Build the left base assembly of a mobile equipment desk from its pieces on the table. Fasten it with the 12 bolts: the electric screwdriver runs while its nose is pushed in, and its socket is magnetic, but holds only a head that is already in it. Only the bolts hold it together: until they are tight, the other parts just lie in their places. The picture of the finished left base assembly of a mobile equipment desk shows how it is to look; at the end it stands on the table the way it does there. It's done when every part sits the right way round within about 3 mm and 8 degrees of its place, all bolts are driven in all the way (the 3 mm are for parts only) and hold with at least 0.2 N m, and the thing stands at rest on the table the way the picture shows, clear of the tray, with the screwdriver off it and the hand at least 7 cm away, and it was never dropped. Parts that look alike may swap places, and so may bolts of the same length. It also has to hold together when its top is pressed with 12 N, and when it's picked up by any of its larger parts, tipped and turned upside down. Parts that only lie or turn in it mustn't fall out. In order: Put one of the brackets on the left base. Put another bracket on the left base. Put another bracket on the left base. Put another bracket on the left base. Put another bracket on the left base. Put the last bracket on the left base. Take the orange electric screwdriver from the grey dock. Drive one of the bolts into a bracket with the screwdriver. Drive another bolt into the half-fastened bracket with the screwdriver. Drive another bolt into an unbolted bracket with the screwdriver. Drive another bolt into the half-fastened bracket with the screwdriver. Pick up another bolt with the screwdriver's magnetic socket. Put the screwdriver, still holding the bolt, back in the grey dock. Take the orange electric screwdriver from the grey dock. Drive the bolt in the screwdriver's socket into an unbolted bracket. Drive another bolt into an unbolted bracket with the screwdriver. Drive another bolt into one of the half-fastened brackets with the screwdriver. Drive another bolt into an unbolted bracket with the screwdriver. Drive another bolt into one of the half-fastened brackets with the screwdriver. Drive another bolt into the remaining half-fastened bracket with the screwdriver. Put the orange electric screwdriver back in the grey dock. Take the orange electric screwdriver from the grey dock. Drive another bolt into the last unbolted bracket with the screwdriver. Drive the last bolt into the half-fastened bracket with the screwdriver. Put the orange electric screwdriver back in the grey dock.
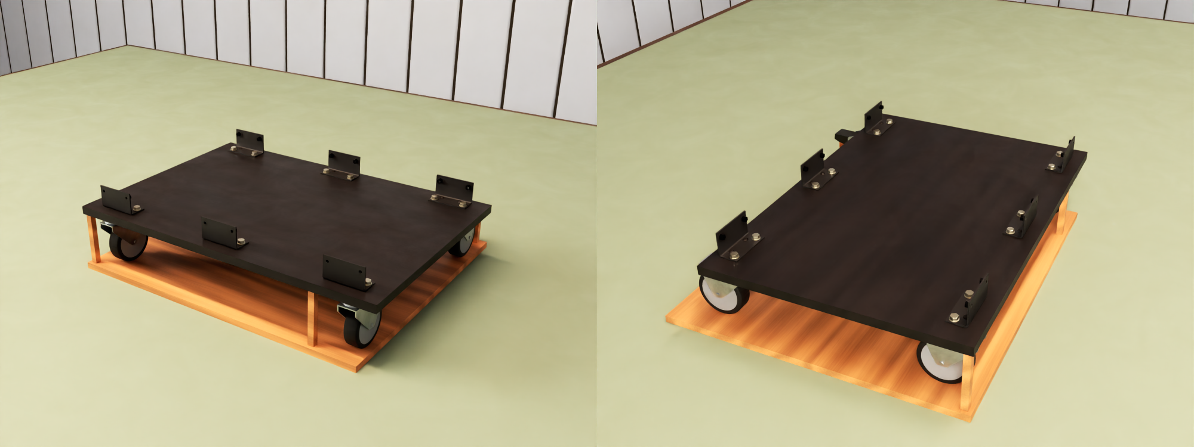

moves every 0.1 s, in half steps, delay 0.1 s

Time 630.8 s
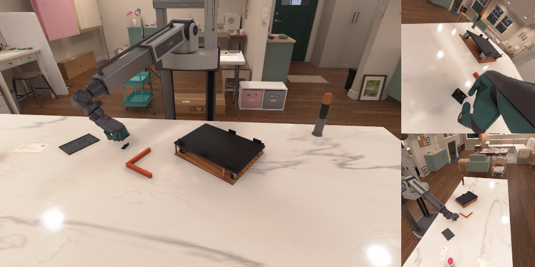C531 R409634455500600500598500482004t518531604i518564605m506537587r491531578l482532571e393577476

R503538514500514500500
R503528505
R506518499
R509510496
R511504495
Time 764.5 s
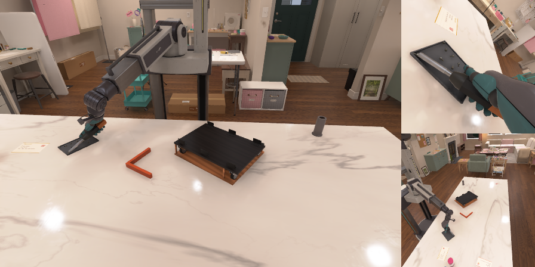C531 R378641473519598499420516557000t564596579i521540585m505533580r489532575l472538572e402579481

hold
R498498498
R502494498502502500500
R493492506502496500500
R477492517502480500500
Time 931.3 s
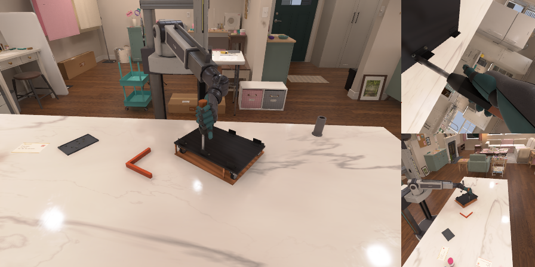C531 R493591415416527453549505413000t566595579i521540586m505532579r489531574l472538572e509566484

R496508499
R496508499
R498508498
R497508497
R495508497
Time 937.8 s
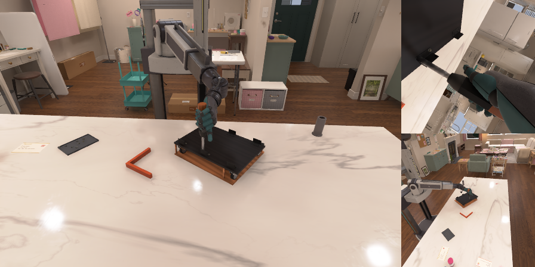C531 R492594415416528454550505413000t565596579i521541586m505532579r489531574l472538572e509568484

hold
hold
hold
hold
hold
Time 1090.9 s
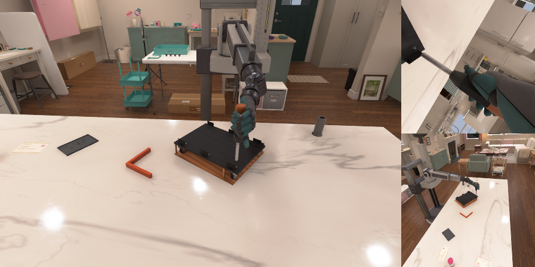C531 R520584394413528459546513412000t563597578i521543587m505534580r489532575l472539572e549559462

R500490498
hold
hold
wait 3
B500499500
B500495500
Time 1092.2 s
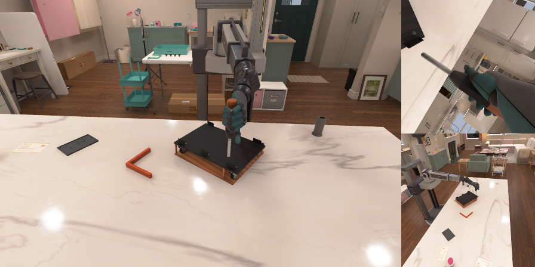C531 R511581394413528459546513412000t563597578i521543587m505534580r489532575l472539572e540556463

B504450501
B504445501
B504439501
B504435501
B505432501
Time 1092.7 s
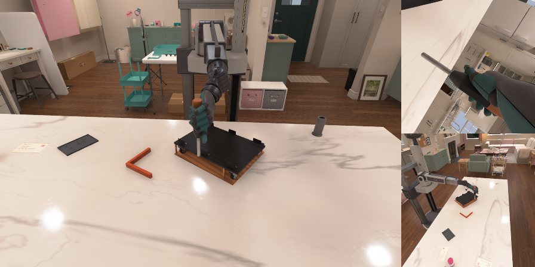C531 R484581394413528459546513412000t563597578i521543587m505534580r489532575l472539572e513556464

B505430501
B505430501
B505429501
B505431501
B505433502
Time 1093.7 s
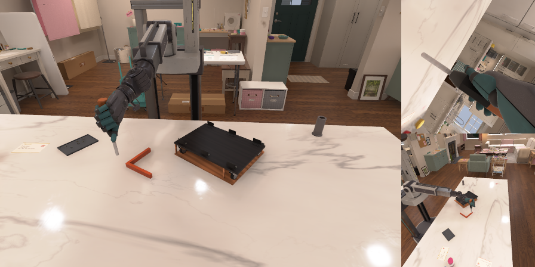C531 R414581396414528458547513413000t563597578i521543587m505534580r489532575l472539572e443556466

B503465500
B502473501
B501481501
B500490500
hold
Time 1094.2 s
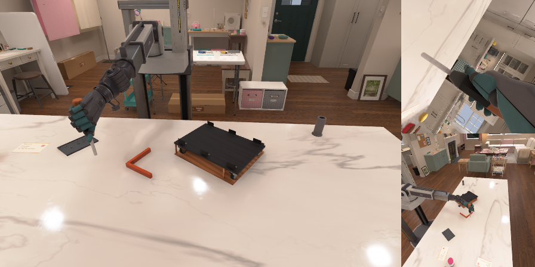C531 R397581397414528458547513413000t563597578i521543587m505534580r489532575l472539572e425556466

hold
hold
hold
hold
hold
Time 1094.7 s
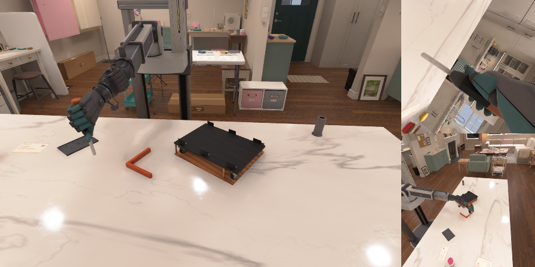C531 R396581397414528458547513413000t563597578i521543587m505534580r489532575l472539572e425556466

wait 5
R498498500
R495496505
R490494510502498498500
R485496507505494495500
R482496500509488494500
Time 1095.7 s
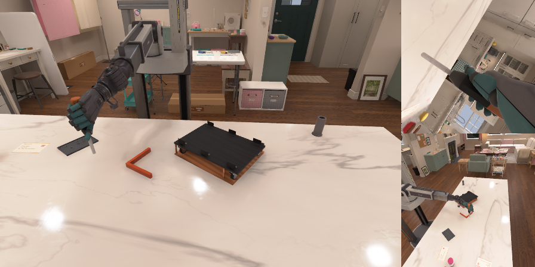C531 R395580398415529456549514414000t563597578i521543587m505534580r489532575l472539572e422555468

R483498496510484491500
R483502498512482491500
R480506502516478490500
R477508505520474487500
R475510508522470487500
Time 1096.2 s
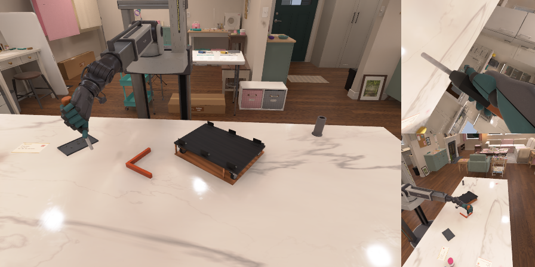C531 R391582398425540448563519425000t563597578i521543587m505534580r489532575l472539572e413551468

R476514510522468489500
R478520513523470491500
R479522515523470491500
R482524520525468492500
R483528524525468494500
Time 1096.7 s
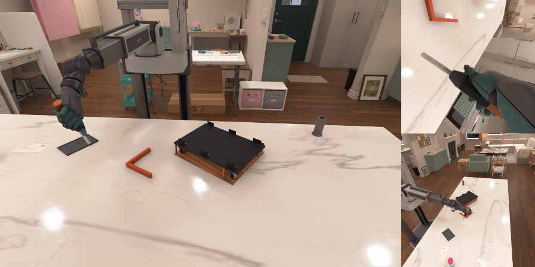C531 R386587401444556439582527450000t564597578i521543587m505534580r489532575l472539572e396547468

R484530528526470496500
R487532532526470496500
R490536535526470498500
R490540537527470500500
R494540538527470502500
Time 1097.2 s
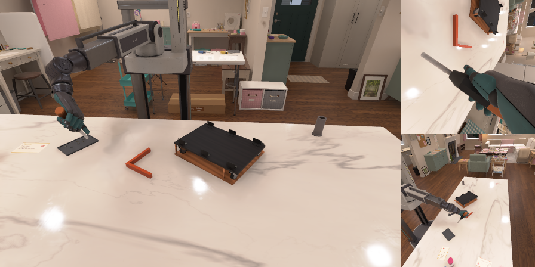C531 R383598410464571440593534485000t564597578i521543587m505534579r489532575l472539572e382548466

R497542540527470502500
R499544541528470504500
R502546543526470506500
R506550546527470508500
R509552549527470510500
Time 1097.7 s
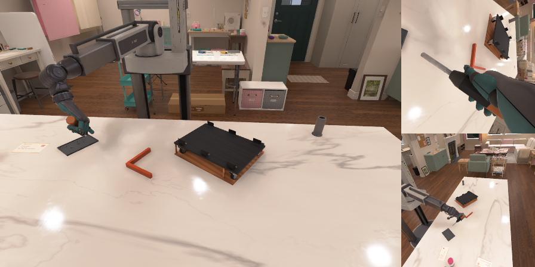C531 R383609421476581447591538516000t564597578i521543587m505534579r489532575l472539572e378552464

R510552551525470511500
R510552551525470511500
R508552552524470513500
R508552554522470515500
R512552553522472517500
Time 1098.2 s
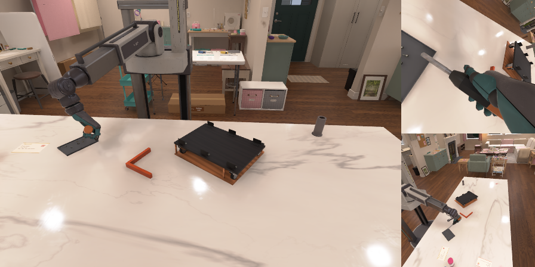C531 R386624434480588457577541548000t564597578i521543587m505534580r489532575l472539572e382561463

R514554550522472517500
R507546539515478513500
R500534529510488508500
R496518517
hold
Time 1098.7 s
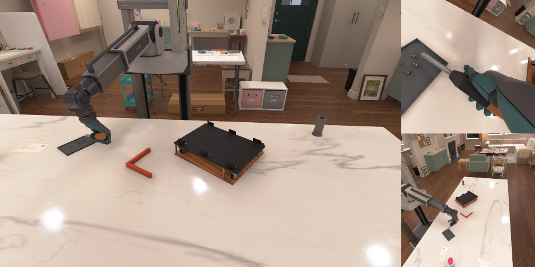C531 R388636445478590464562542567000t564597578i521543587m505534580r489532575l472539572e390571466

hold
R498500500
hold
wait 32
R493502504
R485508507
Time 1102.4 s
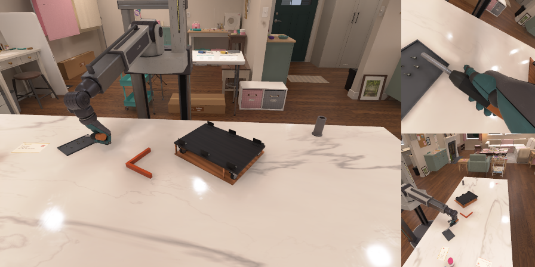C531 R388636446477591464562542567000t564597578i521543587m505534580r489532575l472539572e390572466

R483510506
R484508504502502500500
R484504493502506500500
R482500486500510500500
R481498480500512500500
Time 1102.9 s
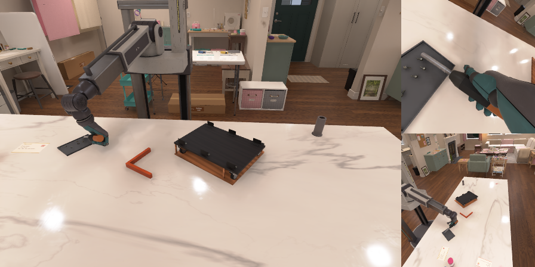C531 R384639446477591465563541566000t564597578i521543587m505534580r489532575l472539572e386574466

R479498478500514500500
R477498481500514500500
R476500485500512500500
R484500491500508502500
R493498495
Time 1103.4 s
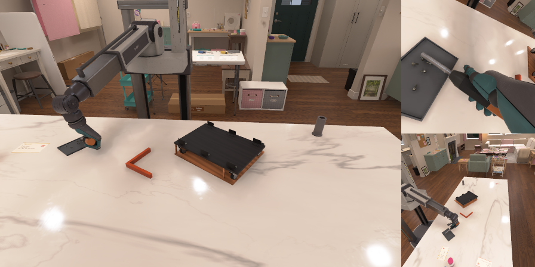C531 R378639441473591468571541557000t564597578i521543587m505534580r489532575l472539572e380575462

R498496498500502500500
hold
R501496496
R502494491502502500500
R494492483502510500500
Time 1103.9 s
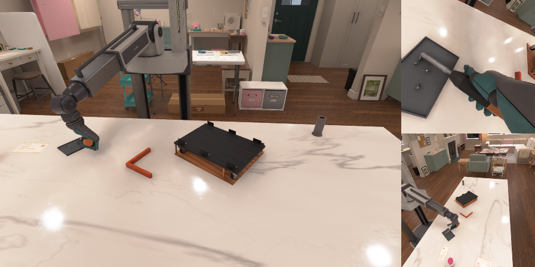C531 R377639440472591468572542556000t564597578i521543587m505534580r489532575l472539572e380575461

R484492477500518500500
R480492474500522500500
R477490470500522500500
R471488463500526500500
R471488462500528500500
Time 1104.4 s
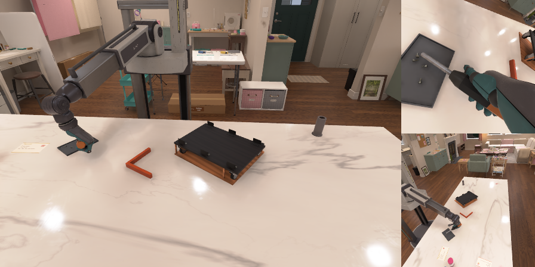C531 R373637434468591473580541544000t564597578i521543587m505534580r489532575l472539572e375573455

R477492472500520500500
R487496489500510500500
hold
R500496500
hold
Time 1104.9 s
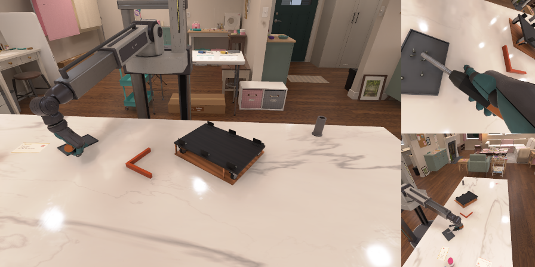C531 R368635429464591479586541531000t564597578i521543587m505534579r489532575l472539572e371572451

hold
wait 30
B500499500
B500492500
B499477500
B499462500
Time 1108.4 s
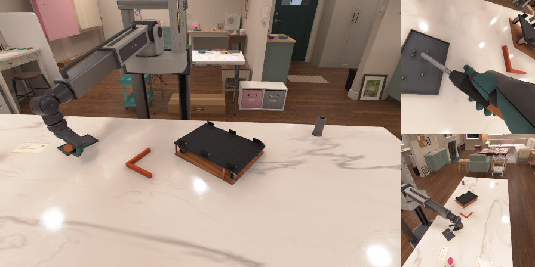C531 R367635429464591478585542531000t564597578i521543587m505534579r489532575l472539572e370572451

B498454500
B498454500
B499460500
B499473500
B500489500
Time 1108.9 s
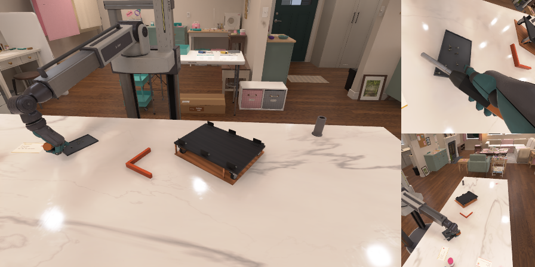C531 R344635432464591478586541531000t564597578i521543587m505534579r489532575l472539572e347572453

hold
hold
hold
hold
hold
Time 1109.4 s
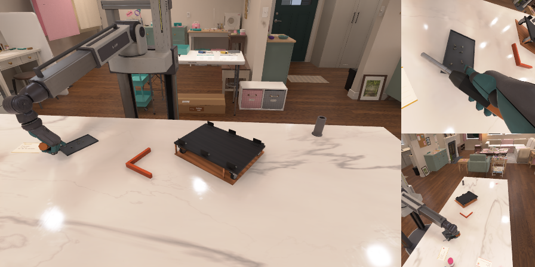C531 R342635432464591478586541531000t564597578i521543587m505534579r489532575l472539572e345572454

hold
hold
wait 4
R503494495500502500500
R509490486500506500500
R518488469502514500500
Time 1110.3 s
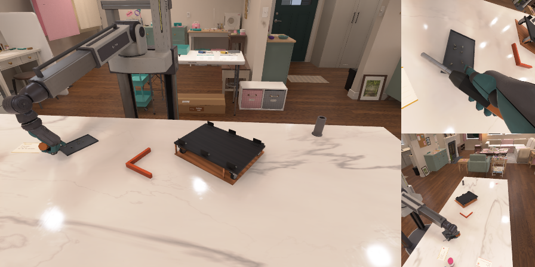C531 R342635431464591478586542530000t564597578i521543587m505534580r489532575l472539572e345572454

R526488451502524500500
R530492444500528500500
R529500448500526498500
R519506457500522498500
R511508469500516498500
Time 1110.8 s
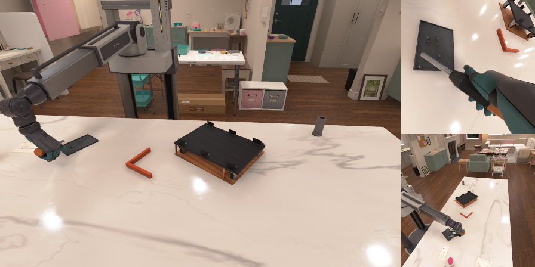C531 R348633420461591487590541513000t564597578i521543587m505534579r489532575l472539572e350571443

R504506483500510500500
R501502494
R500500498
hold
hold
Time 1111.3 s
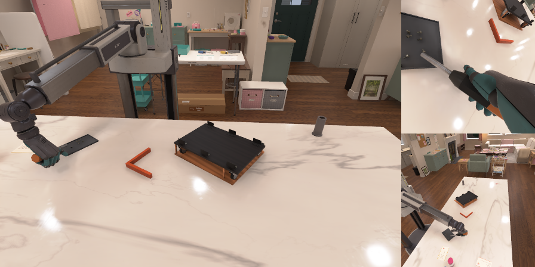C531 R350635415460591490591541505000t564597578i521543587m505534579r489532575l472539572e351572439

hold
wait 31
R500504508
R500512516
R500516518
R502514518
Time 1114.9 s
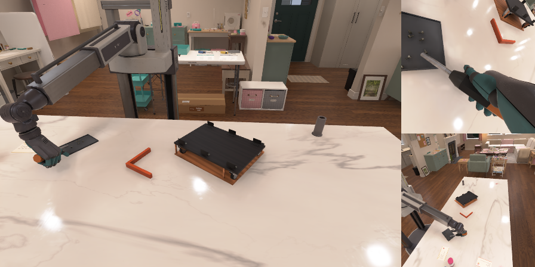C531 R350637417460591490591541505000t564597578i521543587m505534579r489532575l472539572e351574441

R505510513
R508504506
R511500502
R515498501
R512498499
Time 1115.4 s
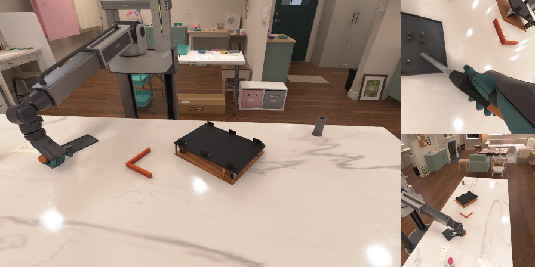C531 R352639420460591490591541505000t564597578i521543587m505534579r489532575l472539572e352576443

R508498500
R506498501
hold
R500494498
R497490495
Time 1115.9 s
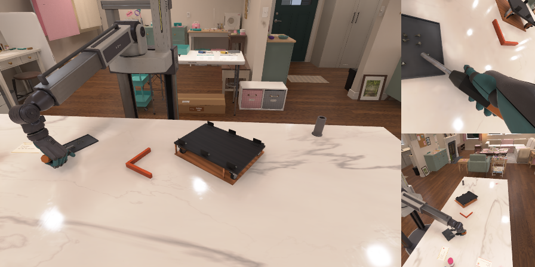C531 R354639420460591490591541505000t564597578i521543587m505534579r489532575l472539572e355576444

R507490494500494498500
R523494495500484498500
R534496496500478500500
R534496496500478500500
R538494497500474500500
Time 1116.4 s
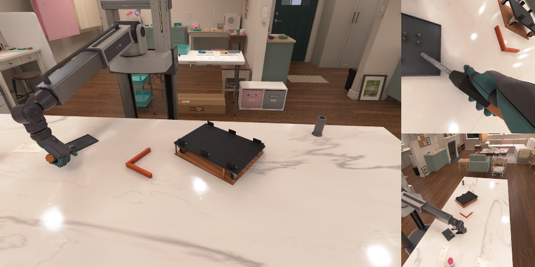C531 R359638418461591485590541516000t564597578i521542587m505534579r489532575l472539572e358575442

R549494499502466500500
R556494502502462500500
R555494506500462498500
R554494510500462498500
R554494510502464500500
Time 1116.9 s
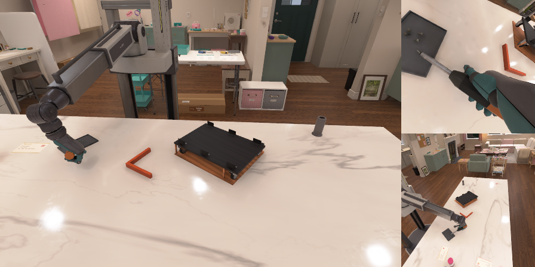C531 R373637419468591473580541544000t564597578i521542587m505534579r489532575l472539572e370574441

R543492511502470500500
R528492508500480500500
R514496507500488500500
R505498503
hold
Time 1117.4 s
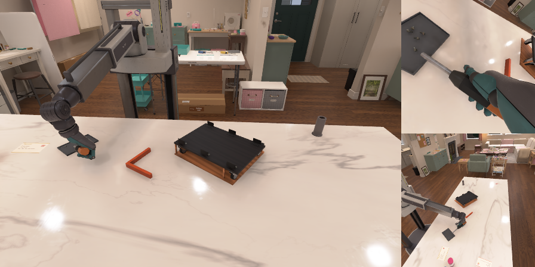C531 R382636421474591467569541560000t564597578i521542587m505534579r489532575l472539572e380573442

hold
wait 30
R498498500
R488504501502506500500
R473512500502514500500
R467514501500518500500
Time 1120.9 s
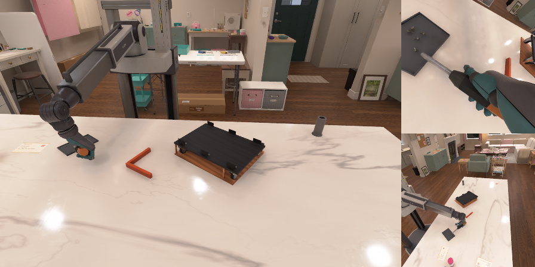C531 R380637421473591468571541557000t564597578i521542587m505534579r489532575l472539572e379573442

R472514504500516500500
R481510506500510500500
R488502509
R492498512
R493498514
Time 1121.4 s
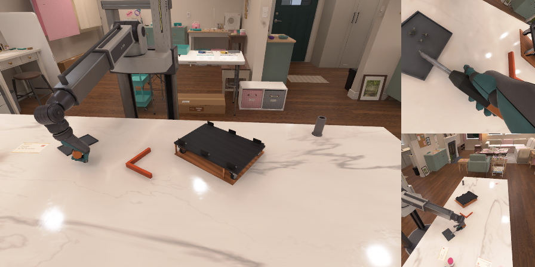C531 R374640422470591471576541550000t564597578i521542586m505534579r489532575l472539572e373576444

R488498519
R484498528
R481498535
R480498537
R481498533
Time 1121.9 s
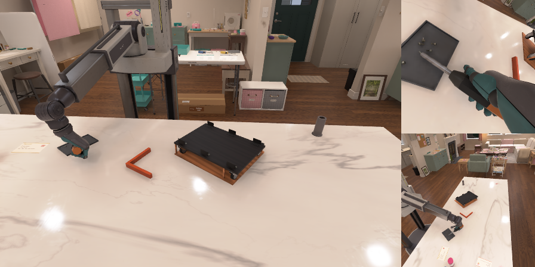C531 R371640429470591470576541550000t564597578i521542586m505534579r489532575l472539572e370576450

R484498528
R490498521
R492498512
R495498505
R495500503
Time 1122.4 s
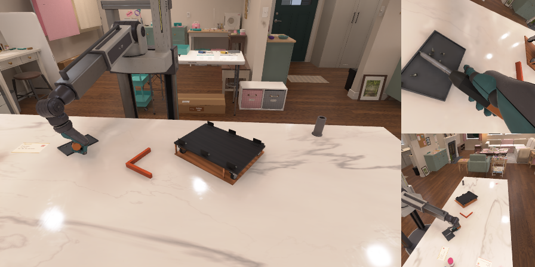C531 R367640435470591470576541550000t564597578i521542586m505534579r489532575l472539572e367576457

R496500501
R495500497
R497498497
Ri500498495
hold
